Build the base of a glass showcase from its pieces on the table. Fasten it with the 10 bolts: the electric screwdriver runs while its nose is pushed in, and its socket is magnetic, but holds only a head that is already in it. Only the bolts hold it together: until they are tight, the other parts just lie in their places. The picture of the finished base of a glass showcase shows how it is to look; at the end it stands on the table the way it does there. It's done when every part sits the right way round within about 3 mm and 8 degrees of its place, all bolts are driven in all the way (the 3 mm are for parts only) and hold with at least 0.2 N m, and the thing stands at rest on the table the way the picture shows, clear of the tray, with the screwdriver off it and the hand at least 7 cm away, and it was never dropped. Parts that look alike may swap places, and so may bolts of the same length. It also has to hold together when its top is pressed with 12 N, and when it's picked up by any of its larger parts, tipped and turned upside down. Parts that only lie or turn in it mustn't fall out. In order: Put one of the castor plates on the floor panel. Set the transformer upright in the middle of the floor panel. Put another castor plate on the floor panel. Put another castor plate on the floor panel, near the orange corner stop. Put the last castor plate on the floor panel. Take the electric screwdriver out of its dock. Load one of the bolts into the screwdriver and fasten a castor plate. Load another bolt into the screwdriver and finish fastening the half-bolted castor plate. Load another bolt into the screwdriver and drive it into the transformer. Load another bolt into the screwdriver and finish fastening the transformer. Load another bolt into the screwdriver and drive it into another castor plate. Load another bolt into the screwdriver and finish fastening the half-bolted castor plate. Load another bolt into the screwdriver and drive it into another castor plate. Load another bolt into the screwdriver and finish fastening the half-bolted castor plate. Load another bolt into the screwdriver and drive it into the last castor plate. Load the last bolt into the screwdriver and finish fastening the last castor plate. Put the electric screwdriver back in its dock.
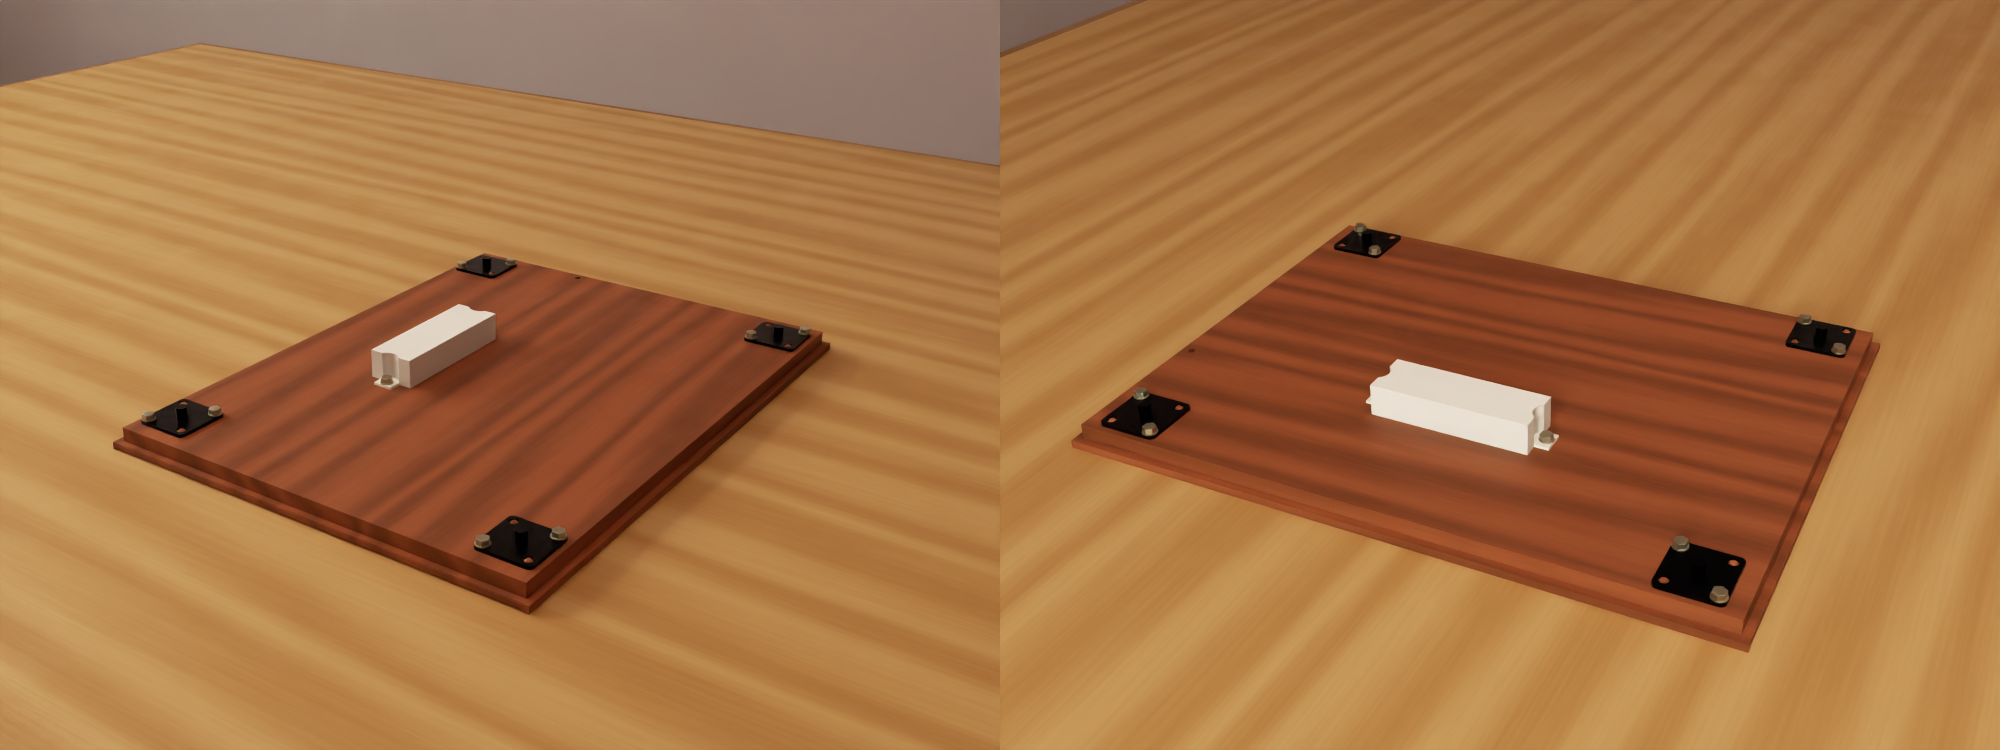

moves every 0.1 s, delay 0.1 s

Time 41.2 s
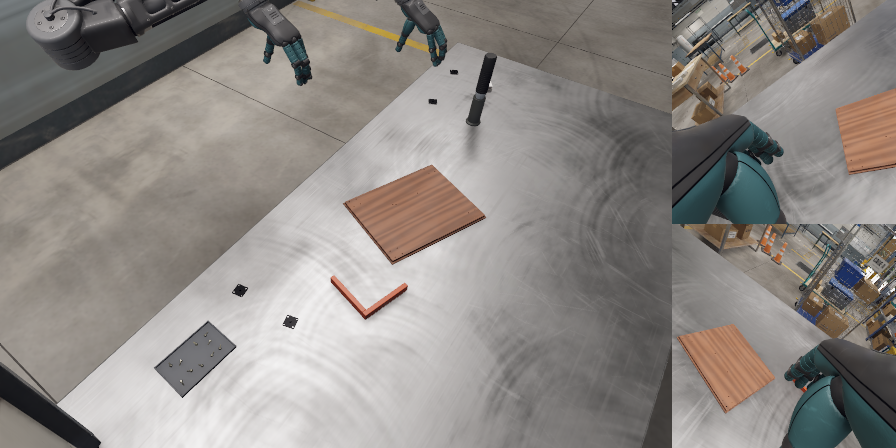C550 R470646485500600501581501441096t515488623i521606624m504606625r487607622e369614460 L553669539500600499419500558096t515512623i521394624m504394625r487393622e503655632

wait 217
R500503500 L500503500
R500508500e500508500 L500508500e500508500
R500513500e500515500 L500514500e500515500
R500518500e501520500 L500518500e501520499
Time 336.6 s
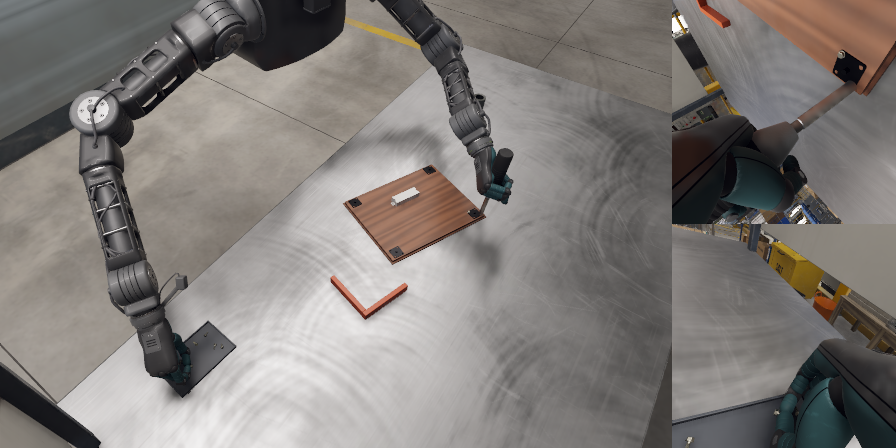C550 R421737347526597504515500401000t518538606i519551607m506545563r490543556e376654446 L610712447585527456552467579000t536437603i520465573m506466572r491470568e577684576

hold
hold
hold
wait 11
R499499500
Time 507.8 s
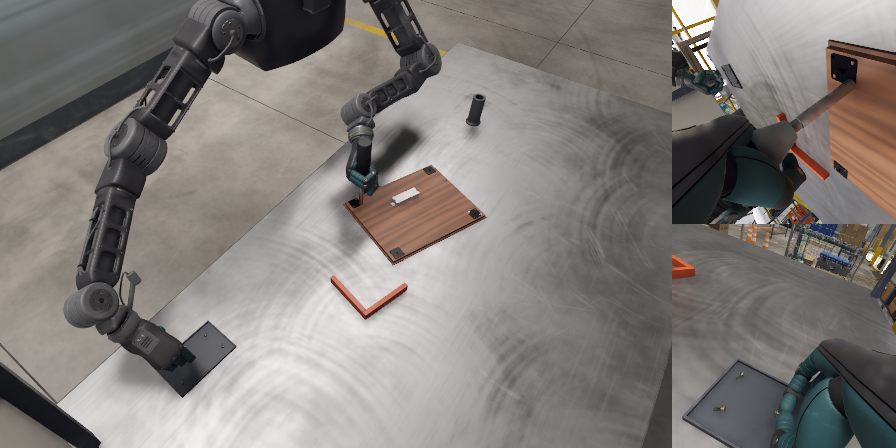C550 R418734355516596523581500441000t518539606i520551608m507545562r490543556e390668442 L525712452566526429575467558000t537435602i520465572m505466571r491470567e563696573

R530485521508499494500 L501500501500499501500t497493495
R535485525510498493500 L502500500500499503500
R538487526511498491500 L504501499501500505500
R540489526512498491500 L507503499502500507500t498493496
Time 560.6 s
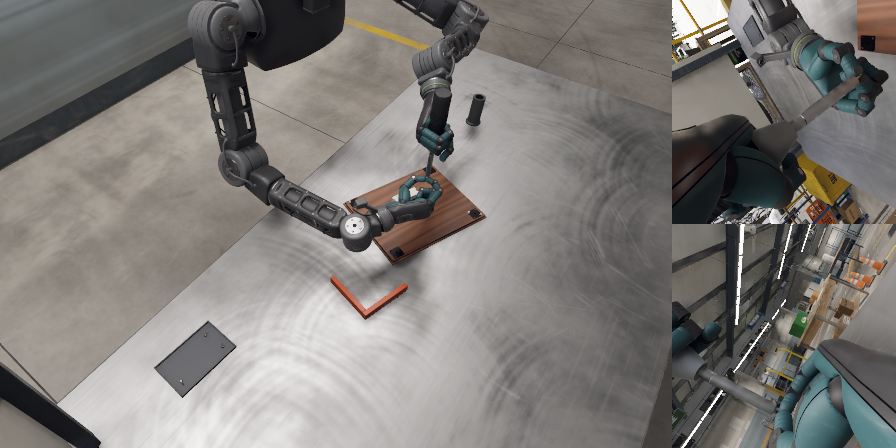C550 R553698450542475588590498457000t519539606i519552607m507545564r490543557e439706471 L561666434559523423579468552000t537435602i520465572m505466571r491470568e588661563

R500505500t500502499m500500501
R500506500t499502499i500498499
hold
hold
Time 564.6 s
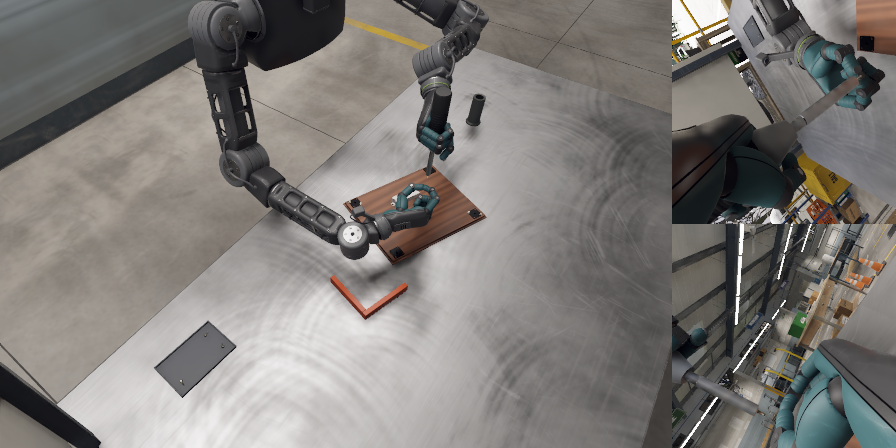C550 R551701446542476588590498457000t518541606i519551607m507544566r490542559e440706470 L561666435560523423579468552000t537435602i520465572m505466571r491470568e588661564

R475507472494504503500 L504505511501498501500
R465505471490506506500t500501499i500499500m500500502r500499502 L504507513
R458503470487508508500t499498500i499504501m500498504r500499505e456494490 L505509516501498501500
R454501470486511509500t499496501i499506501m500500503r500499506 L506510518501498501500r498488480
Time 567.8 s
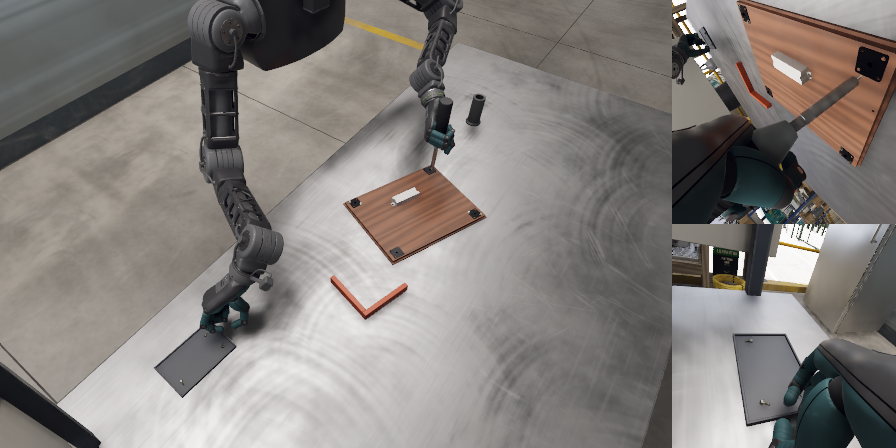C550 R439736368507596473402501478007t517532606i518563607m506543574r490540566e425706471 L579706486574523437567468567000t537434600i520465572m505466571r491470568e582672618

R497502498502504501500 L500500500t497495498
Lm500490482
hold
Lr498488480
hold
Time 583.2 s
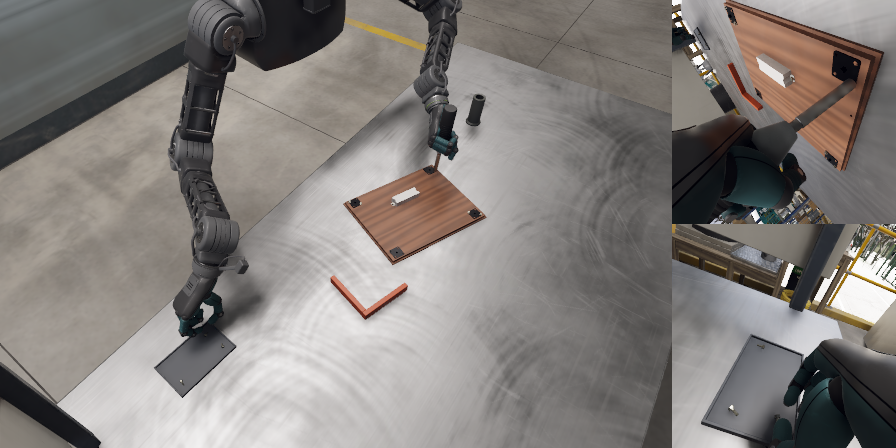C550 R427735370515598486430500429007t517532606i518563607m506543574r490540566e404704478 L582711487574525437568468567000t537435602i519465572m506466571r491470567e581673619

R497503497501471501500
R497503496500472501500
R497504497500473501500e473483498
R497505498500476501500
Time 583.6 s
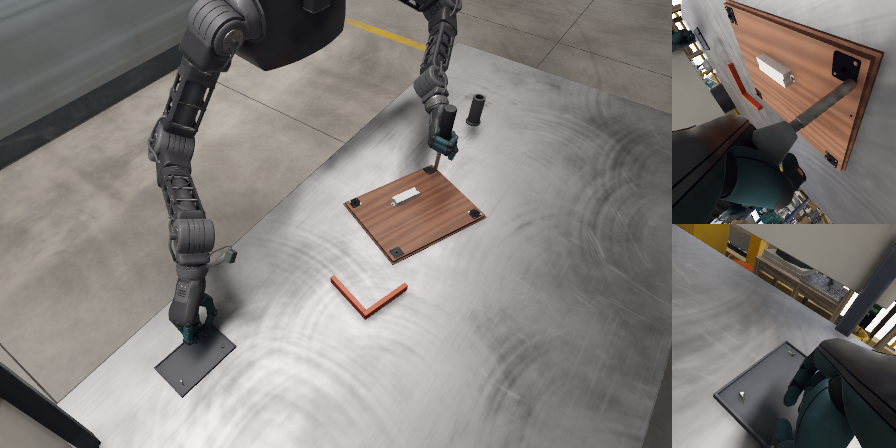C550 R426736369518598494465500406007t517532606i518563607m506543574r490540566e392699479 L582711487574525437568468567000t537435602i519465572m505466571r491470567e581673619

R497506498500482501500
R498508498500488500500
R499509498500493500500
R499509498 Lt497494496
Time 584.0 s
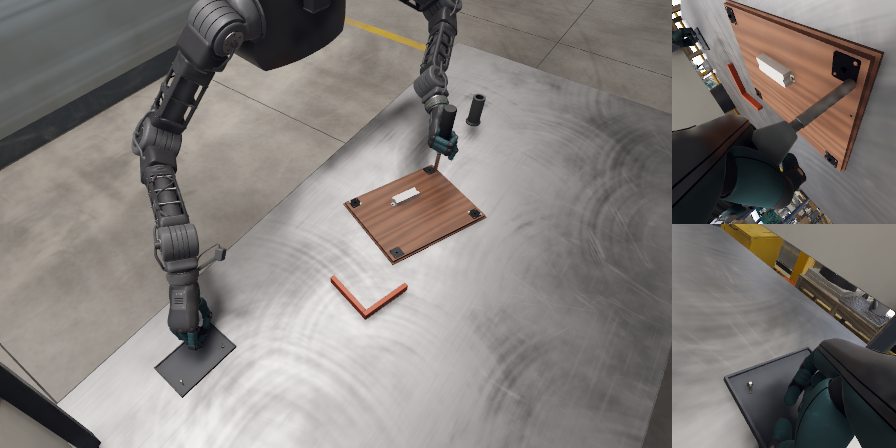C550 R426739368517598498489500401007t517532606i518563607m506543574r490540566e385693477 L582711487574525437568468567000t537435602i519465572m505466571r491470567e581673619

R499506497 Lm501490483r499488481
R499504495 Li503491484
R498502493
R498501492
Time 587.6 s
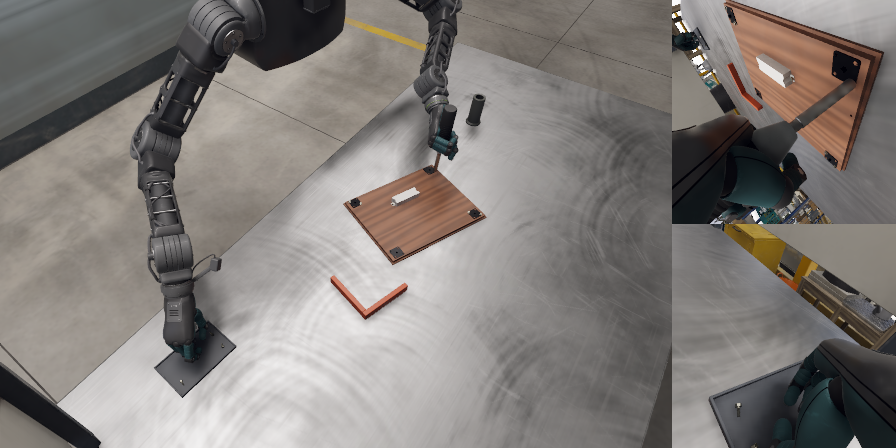C550 R425738361517598498490500401007t517532606i518563607m506543574r490540566e386692471 L582711487574525437568468567000t537435602i520465572m505466571r491470568e581673619

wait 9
R499497501
R499494502500501499500
R497493505500505498500 Lt496493496
R495495508500508497500
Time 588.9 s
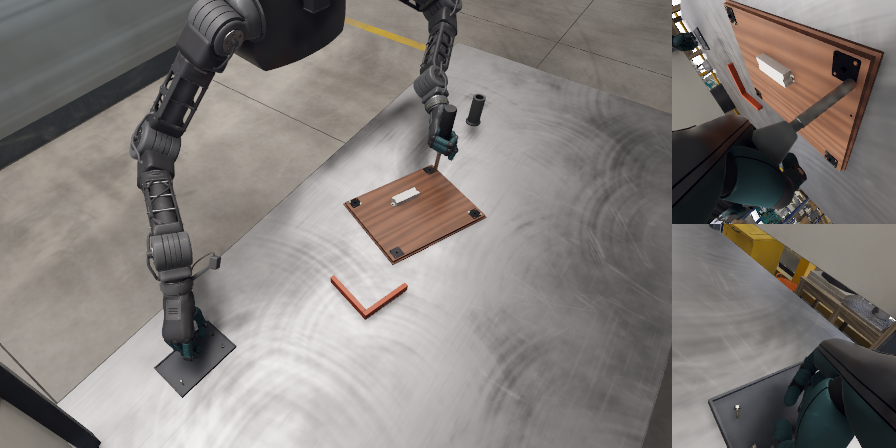C550 R425737361518598498488500401007t517532606i518563607m506543574r490540566e386691472 L582711487574525437568468567000t537435602i520465572m505466571r491470568e581673619

R493498511500511496500 L500506502m501490483
R493500512499512496500
R494503511499510496500 Lt497493495
R496505508499507497500
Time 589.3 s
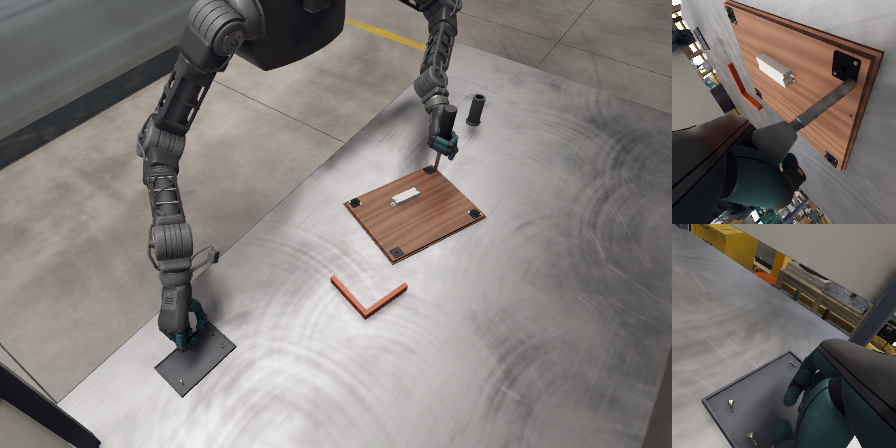C550 R423736365523597494473500404007t517532606i518563607m506543574r490540566e387695477 L582712487574525437568468567000t536435602i520465572m506466571r491470568e581673619

R497503504
hold
hold
hold
Lt497494497
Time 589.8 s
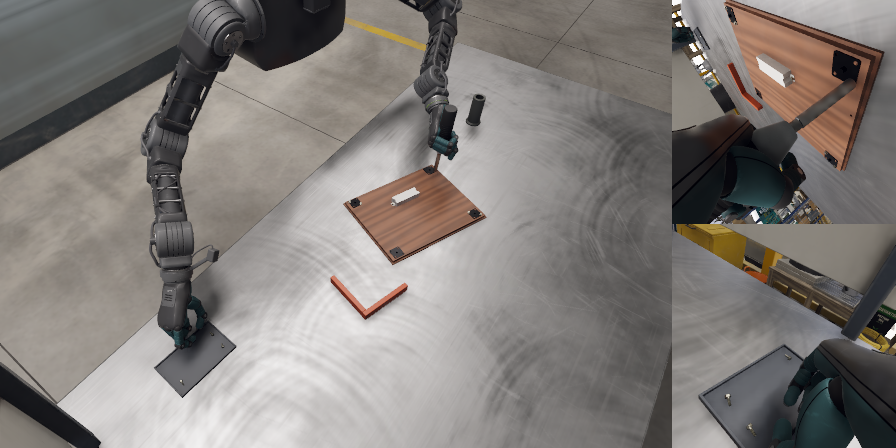C550 R422737367525597492469500405007t517532606i518563607m506543574r490540566e388697481 L582712487574525437568468567000t536435601i520465572m506466571r491470568e581673619

hold
hold
R499501501500501500500
hold
hold
hold
Lt498494497
hold
hold
hold
Lt497494496
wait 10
Lm500490482
Lr499488480
hold
hold
hold
hold
hold
hold
hold
R500499500
R500498501 Lm501490482
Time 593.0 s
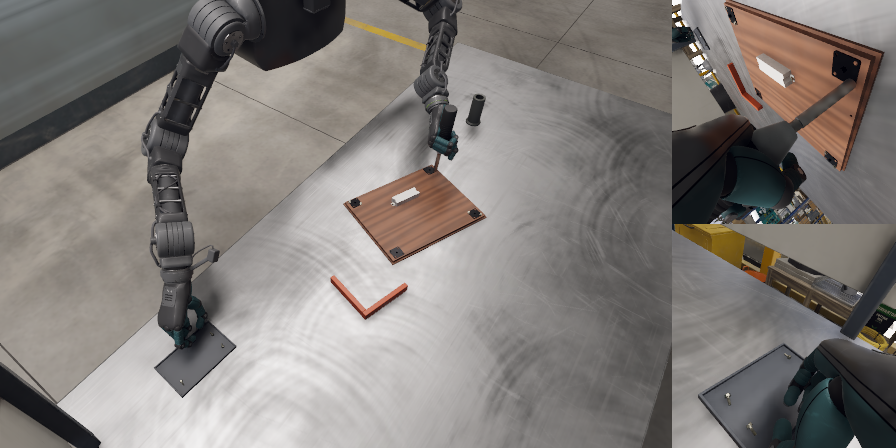C550 R422737367525597492468500405007t517532606i518563607m506543574r490540566e388697481 L582712487574525437568468567000t537435602i520465572m505466571r491470567e581673619

R501496502500502500500
R502495504500506500500 Lt497495497
R505495506500510500500
R507498509500515500500e513509505
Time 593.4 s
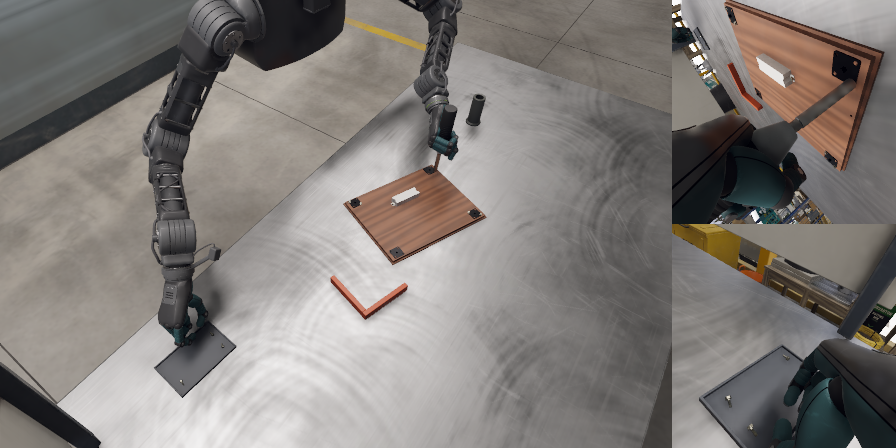C550 R423735368525597491465500406007t517532606i518563607m506543574r490540566e389698481 L582712487574525437568468567000t537435602i520465572m505466571r491470567e581673619

R509501511500519500500
R509505511501519500500
R508507510501518500500
R505506508500513500500
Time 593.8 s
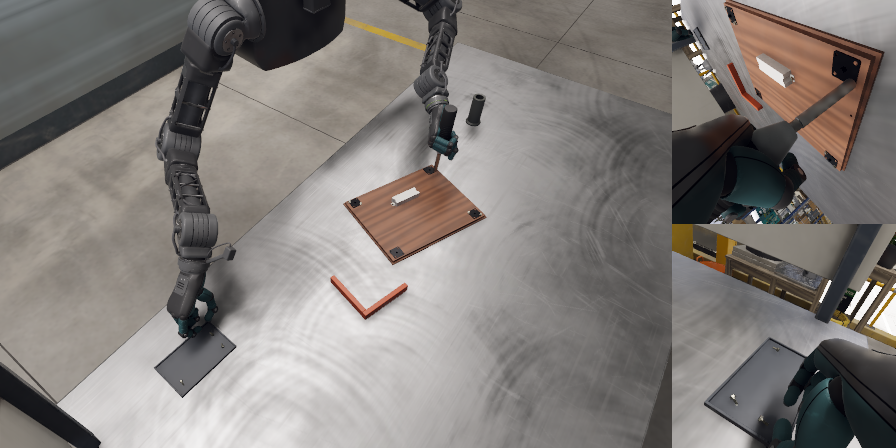C550 R426736372522596485443501418007t517532606i518563607m506543574r490540566e397702484 L582712487574525437568468567000t537435601i520465572m505466571r491470567e581673619

R503504505500508500500
R501502503500504500500
hold
Lt497494497
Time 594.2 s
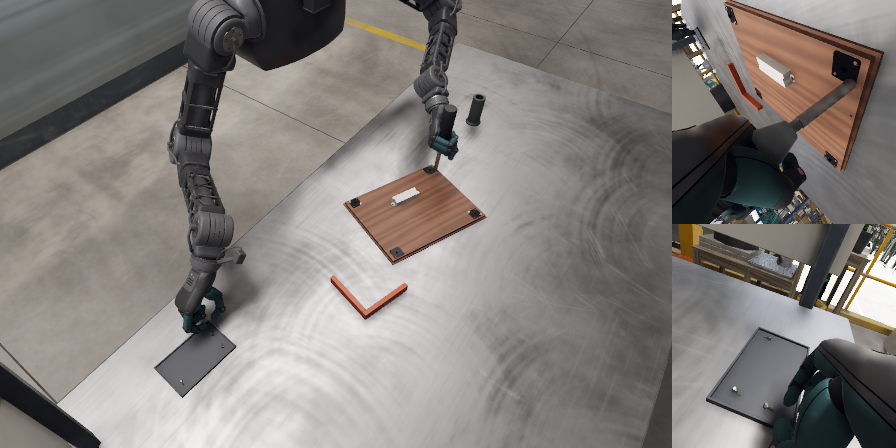C550 R428737374520596482432501427007t517532606i518563607m506543574r490540566e402705485 L582712487574525437568468567000t537435601i520465572m505466571r491470567e581673619

Lr500488481
hold
hold
hold
hold
hold
hold
hold
hold
Lr499488481
hold
hold
hold
Lm501490483
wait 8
Lt498494496
hold
Lm500490482
hold
hold
Lt497494497
hold
hold
hold
hold
hold
hold
R499499500
R499498500501501501500 Lt497493496
R500498497502501502500
R501499493503502503500
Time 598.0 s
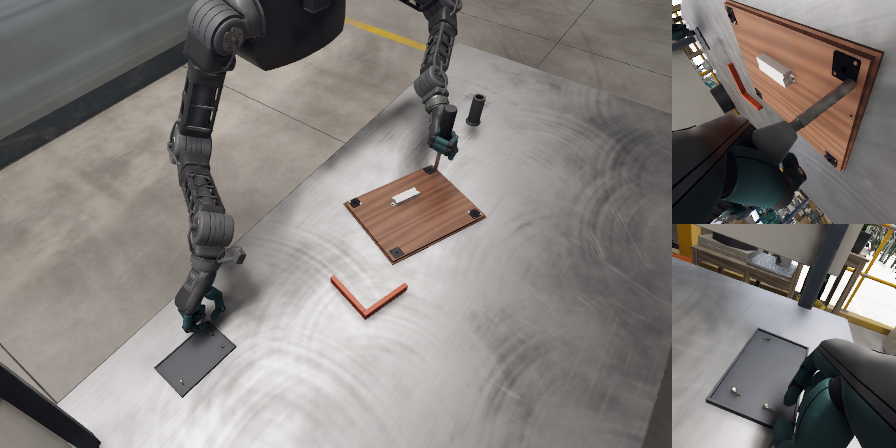C550 R428737374519597483431501427007t517532606i518563607m506543574r490540566e402705484 L582712487574525437568468567000t537435602i520465572m505466571r491470568e581673619

R501503490503502504500
R501507491503503504500
R501510493503502503500
R500510495
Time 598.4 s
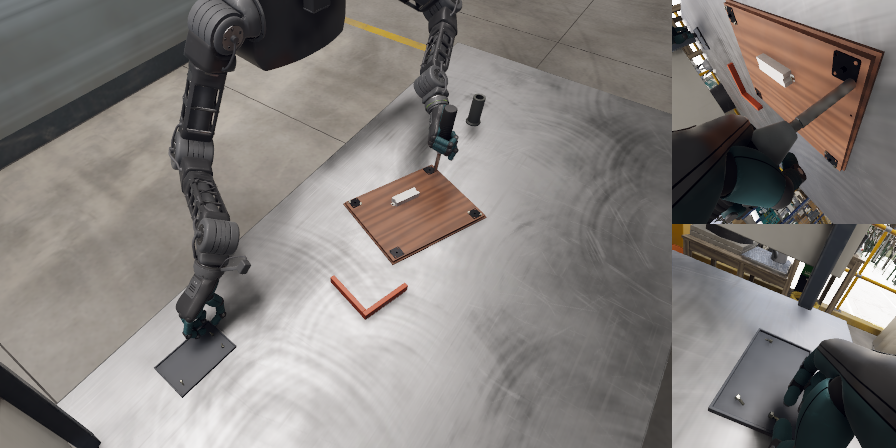C550 R428738370514598486429500429007t517532606i518563607m506543574r490540566e405704479 L582712487574525437568468567000t537435602i520465572m505466571r491470568e581673619

R498508496 Lm501490483
R496505497
R495502496
R494502495
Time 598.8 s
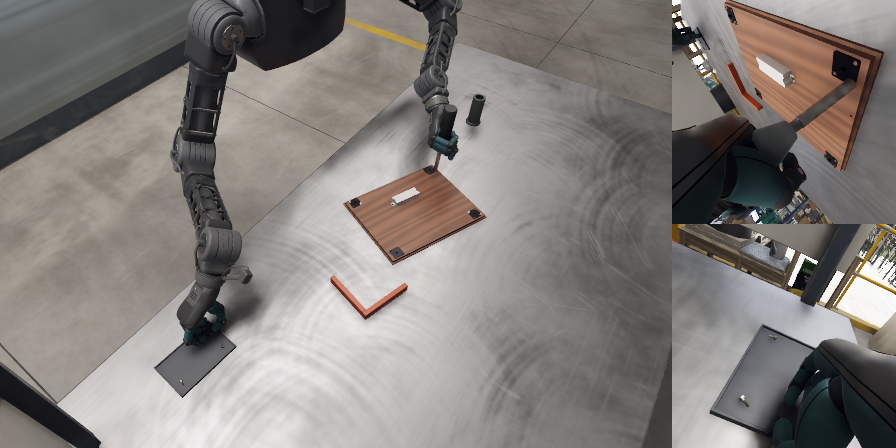C550 R428741368513598488429501430007t517531606i518563607m506543574r490540566e406704477 L582712487574525437568468567000t537435602i520465572m506466571r491470568e581673619

R494501494
R493500494
R493498495
R493496495
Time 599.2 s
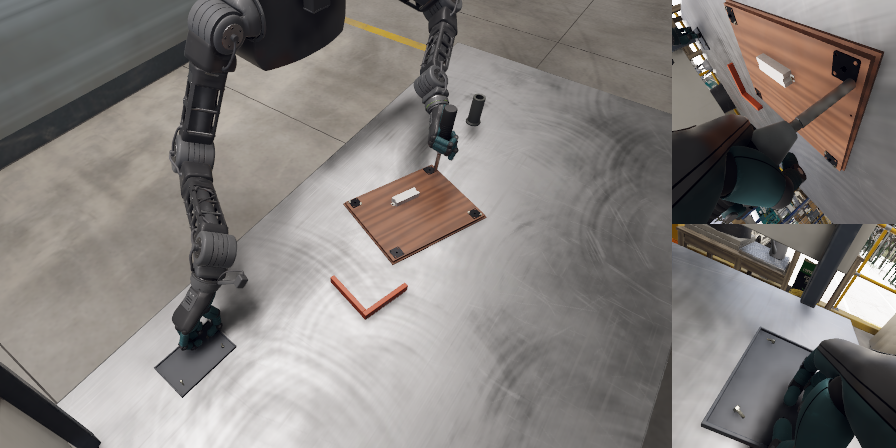C550 R425742366513598488429501430007t517531606i518563607m506543574r490540566e406703475 L582712487574525437568468567000t537435602i520465572m506466571r491470568e581673619

R495495496e496497495
R497494498
R498495500
R499495501
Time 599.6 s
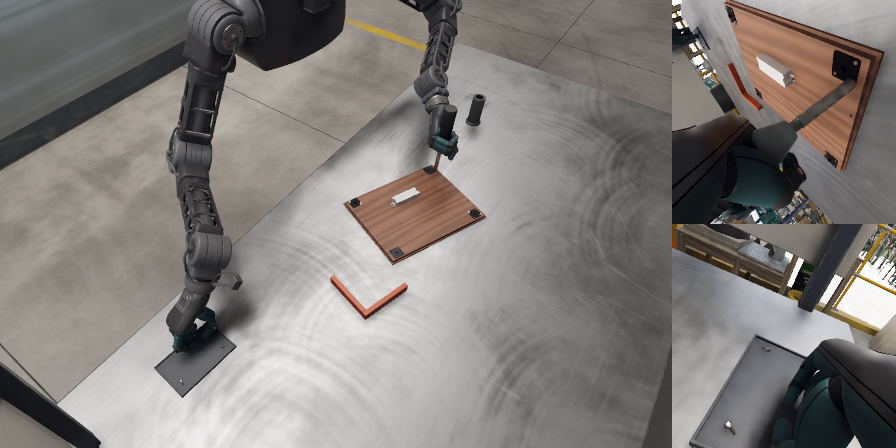C550 R424740364513598488429501430007t517531606i518563607m506543574r490540566e404702473 L582712487574525437568468567000t537435602i520465572m506466571r491470568e581673619

R499497501
Lt497494497
hold
R499500500
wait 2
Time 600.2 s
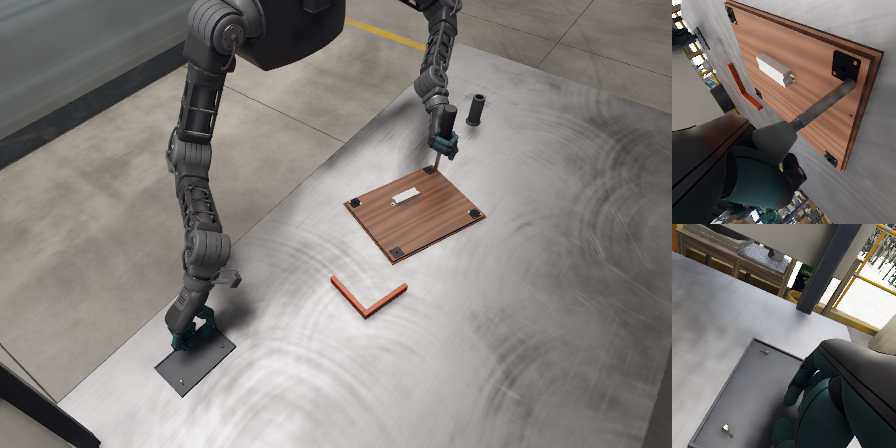C550 R423738364513598488429501430007t517531606i518563607m506543574r490540566e404702473 L582712487574525437568468567000t537435602i520465572m506466571r491470568e581673619

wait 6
Lt497493496
hold
hold
hold
R499499501
R499497501
R499496502
R499496505499498499500
R499497508498496498500
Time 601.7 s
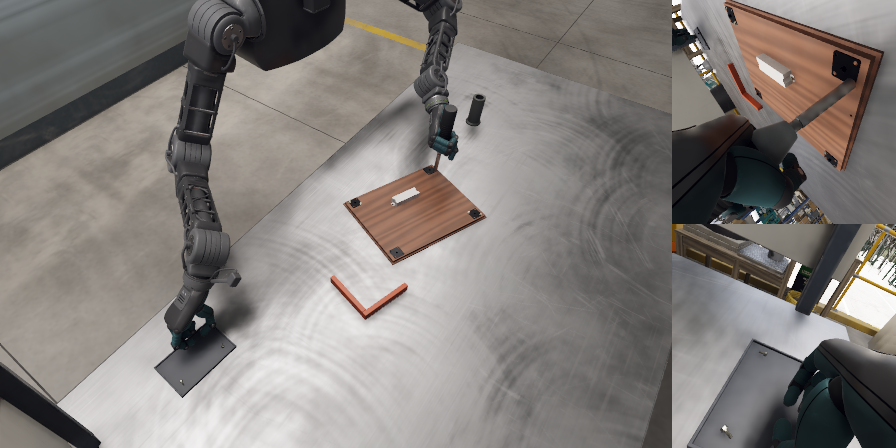C550 R423737364513598488429501430007t517531606i518563607m506543574r490540566e404702473 L582712487574525437568468567000t537435602i520465572m506466571r491470568e581673619

R498498511497495497500 L499506502
R498499511497495497500 Lm500490482
R498502510497496497500
R498503508498497497500
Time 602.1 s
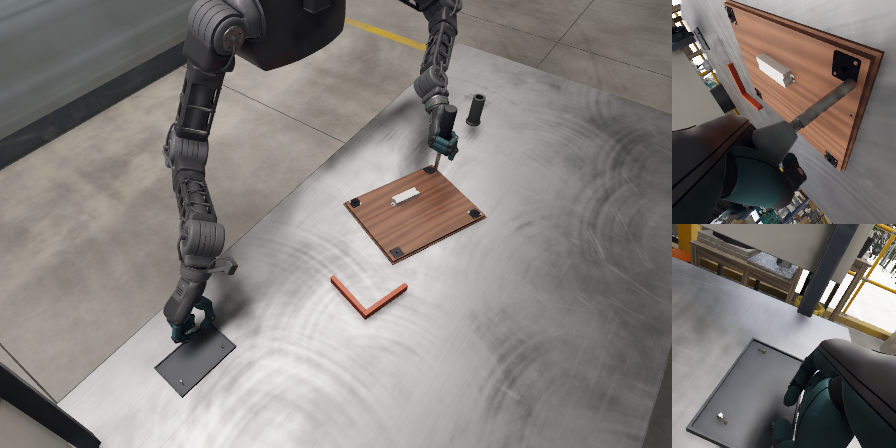C550 R423736368517597485433500425007t517531606i518563607m506543574r490540566e401703479 L582712487574525437568468567000t537435602i520465572m505466571r491470568e581673619

hold
R499501502500499500500
R500500500
Lt497493495r499488480
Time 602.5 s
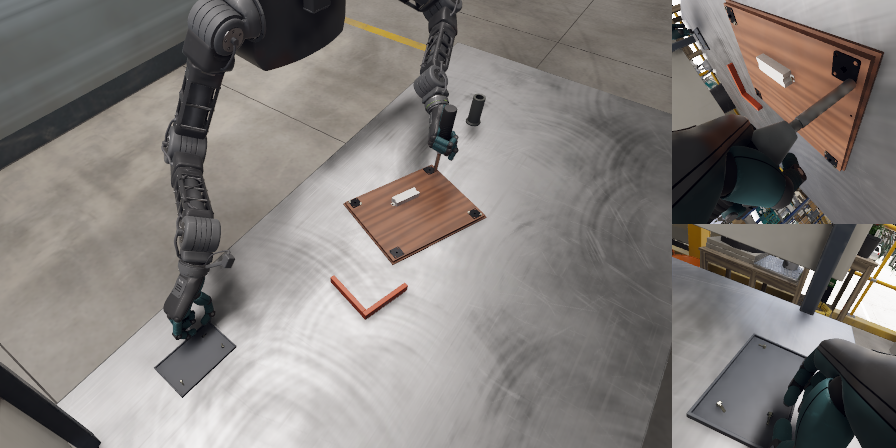C550 R423737370520597484436500423007t517531606i518563607m506543574r490540566e399703483 L582712487574525437568468567000t537435602i520465572m505466571r491470568e581673619

hold
hold
hold
hold
Lt497494497m501490482
hold
hold
hold
hold
hold
hold
hold
hold
Lr500488481
Lt497494497
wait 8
Lt497494496
hold
hold
Lm501490483
hold
hold
Lr499488481
hold
hold
R499499500
R500496500500501500500
R503494499500504500500 Li501491485
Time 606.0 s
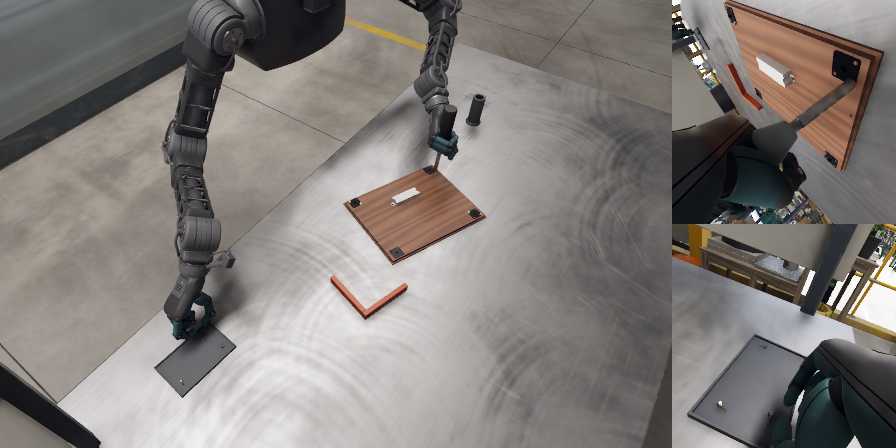C550 R423737370520597484436500423007t517531606i518563607m506543574r490540566e399703483 L582712487574525437568468567000t537435601i520465572m506466571r491470568e581673619

R508495498500507500500
R514497498500512500500
R519499497500516500500 Lt498495497
R521502497500518500500e528505485
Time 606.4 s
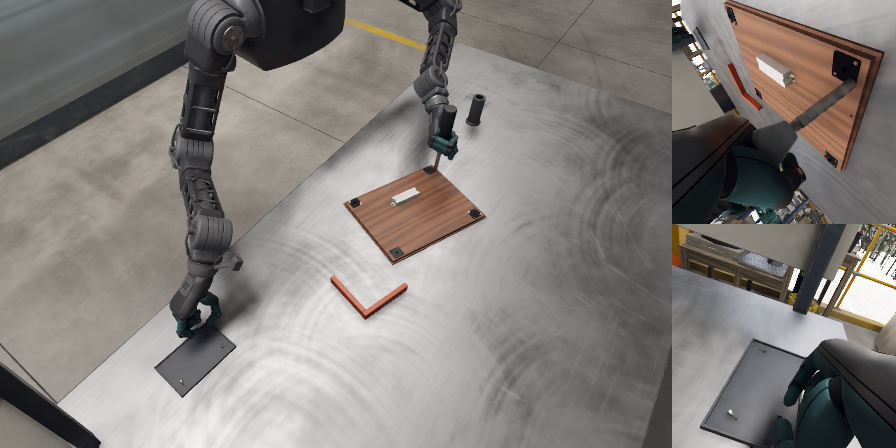C550 R427735369518597481426501433007t517531606i518563607m506543574r490540566e404705480 L582712487574525437567468567000t536434601i519465572m506466571r491470568e581673619

R520505496500518500500 Li502491485
R516505496500514500500
R512505498500510500500 Lm500490482
R505504500
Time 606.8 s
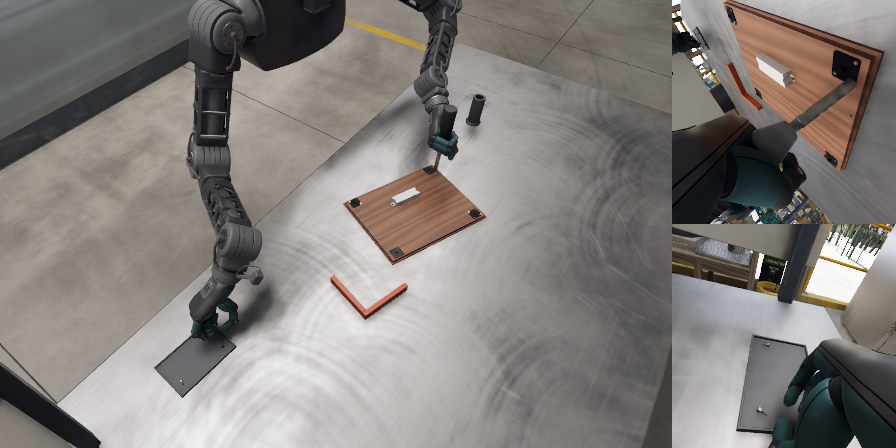C550 R436736367513597478413501451007t517531606i518563607m506543574r490540566e416706474 L582712487574525437567468567000t537435601i519465572m506466571r491470568e581673619

R501502500500502500500 Lt497495498
hold
hold
R499501501
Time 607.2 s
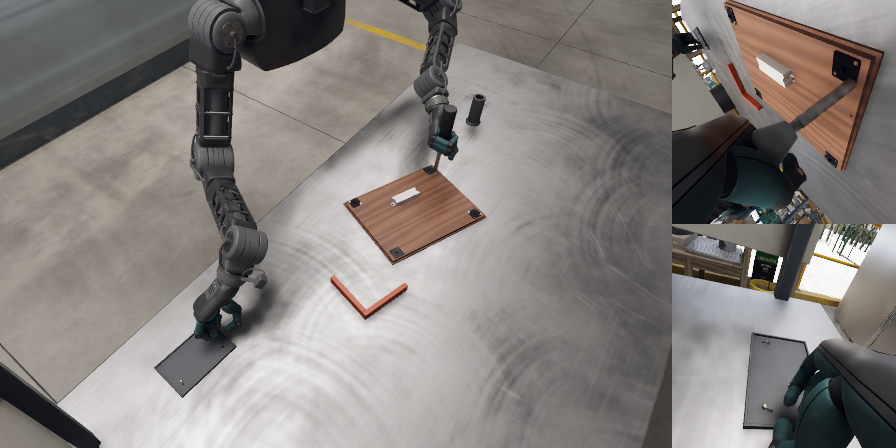C550 R436737367513597477411501454007t517531606i518563607m506543574r490540566e418706473 L582712487574525437568468567000t537435602i519465572m505466571r491470568e581673619

hold
hold
hold
hold
Lt497494496
hold
Li503491484
hold
Lm501490483
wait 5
Lt498495497
hold
hold
hold
Li502491485
hold
hold
Lt497494497
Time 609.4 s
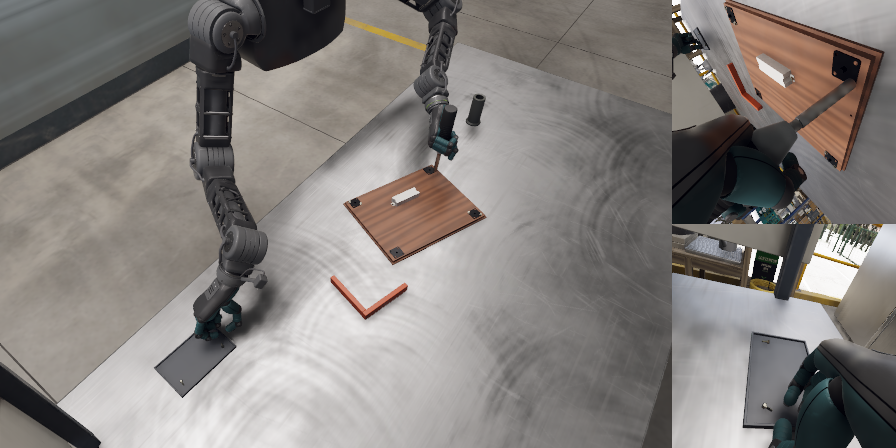C550 R436737367513597477411501454007t517531606i518563607m506543574r490540566e418706473 L582712487574525437568468567000t537435601i520465572m506466571r491470568e581673619

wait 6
Lm501490482
hold
hold
Lr500488480
R499498499
R500496498501501501500
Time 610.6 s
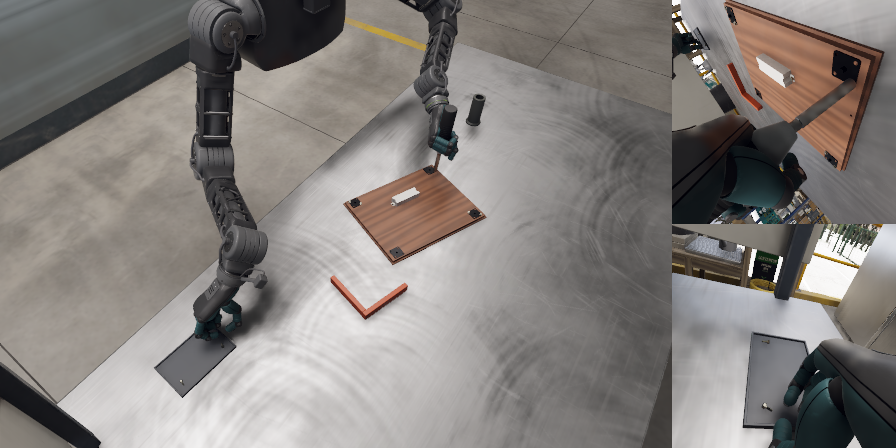C550 R436737367513597477411501454007t517531606i518563607m506543574r490540566e418706473 L582712487574525437568468567000t537435602i520465572m506466571r491470568e581673619

R499497494502502502500
R499501491504502502500 Li501491484
R498506489505503502500
R498510490504503502500
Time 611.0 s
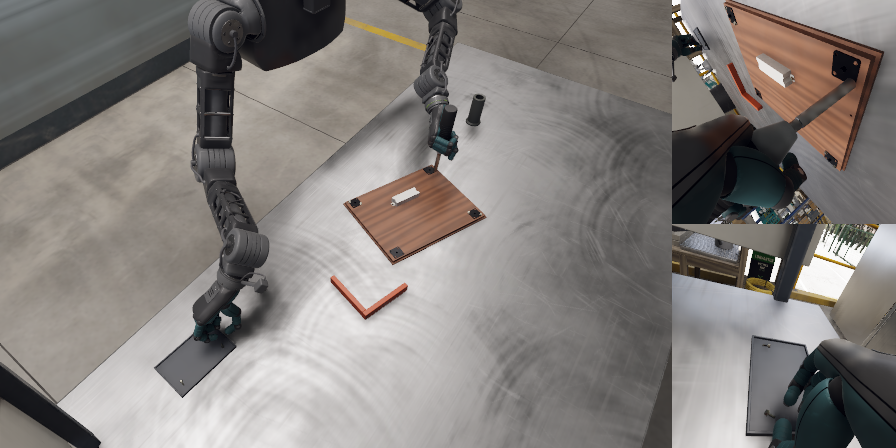C550 R436737365510597480410500456007t517531606i518563607m506543574r490540566e420705470 L582712487574525437568468567000t537435602i520465572m506466571r491470568e581673619

R497511493503502502500 Lr499488480
R496510496
R496507497
R495505498 Lm500490482
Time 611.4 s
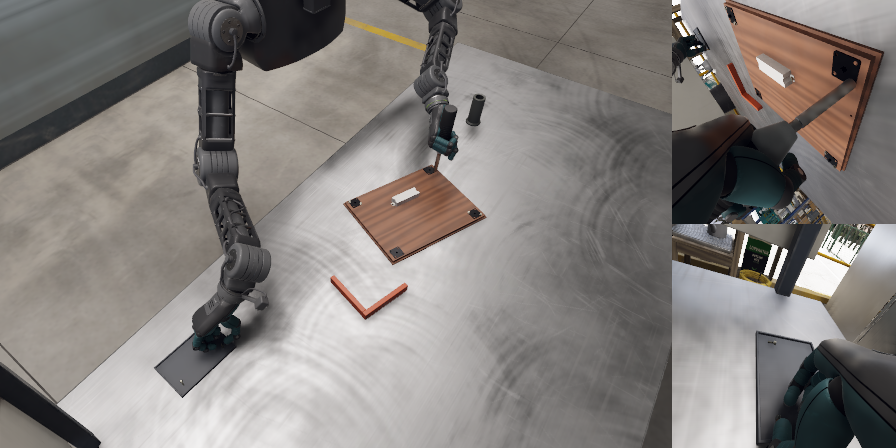C550 R435741362507598484409500459007t517531606i518563607m506543574r490540566e423703465 L582712487574525437568468566000t537435602i519465572m506466571r491470567e581673619

R494503498
R492501498 Li502491484
R492501498
R492500498
